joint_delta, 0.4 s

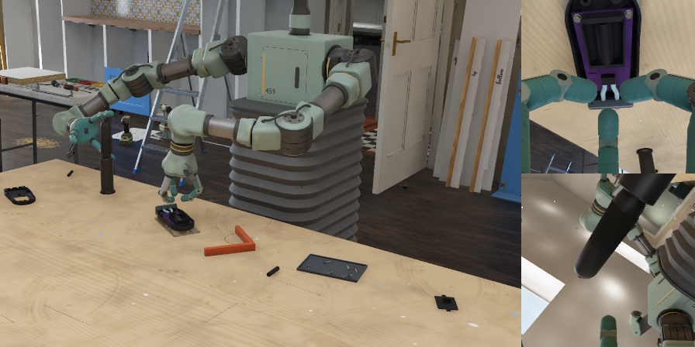R joints 46 69 -83 39 -45 138 -88, 396 -488 166, 26 97 0, -97 26 0, 142, tips 0 -82 146, 71 41 147, -71 41 147. L joints 70 6 -79 79 -133 102 39, 488 -78 79, -10 -22 -97, 99 1 -10, 22, tips 0 19 133, 16 -9 133, -17 -9 133. Torso joints 354. Base. Camera 1780 1125 689, -78 -56 -29, -59 81 3

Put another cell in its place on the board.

R500500500500500500500500t500500500i500500500m500500500 L519586471554525492379499t500500500i500500500m500500500 B500500500
